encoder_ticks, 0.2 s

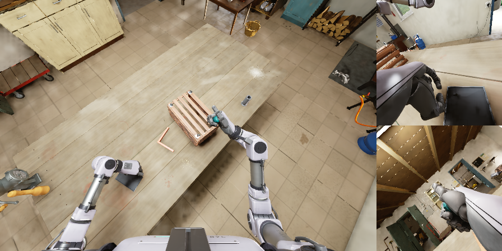R joints -6 12 125 98 -53 13, 416 -59 391, -14 99 4, 94 12 32, 0, tips 68 94 80, 21 32 67, 5 29 60, -10 28 57, -27 39 70. L joints -23 33 110 69 -85 -78, 218 315 40, -17 0 -98, -3 100 1, 1, tips 16 -34 108, 22 -58 109, 5 -43 74, -11 -40 66, -27 -37 60. Torso joints 702. Base. Head 0 69. Camera 216 0 869, 36 0 -93, 0 -100 0
1984,2183,3476,3167,1446,2195,0,68,94,80,21,32,67,5,29,60,-10,28,57,-27,39,70,1789,2427,3295,2830,1076,1161,1,16,-34,108,22,-58,109,5,-43,74,-11,-40,66,-27,-37,60,702,0,0,2048,2048,2831

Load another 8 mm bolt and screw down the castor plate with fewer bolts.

1985,2183,3477,3163,1445,2196,0,64,95,80,21,34,64,5,33,58,-10,30,53,-27,39,68,1791,2407,3268,2815,1041,1118,1,16,-34,108,22,-58,109,5,-43,74,-11,-40,66,-27,-37,60,702,0,0,2048,2047,2831
